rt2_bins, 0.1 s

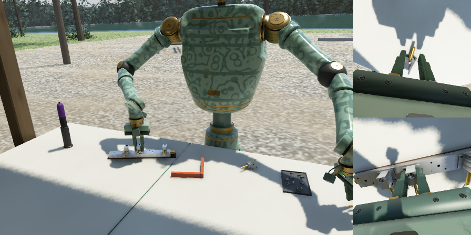R 361 -292 48, 0 0 -100, -40 92 0, 19. L 419 559 38, -12 22 -97, -87 -49 0, 28. Base. Camera 1300 366 618, -84 -41 -35, -42 91 -4

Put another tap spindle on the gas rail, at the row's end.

0 128 128 128 128 128 128 254 127 129 125 128 128 128 189 128 128 128
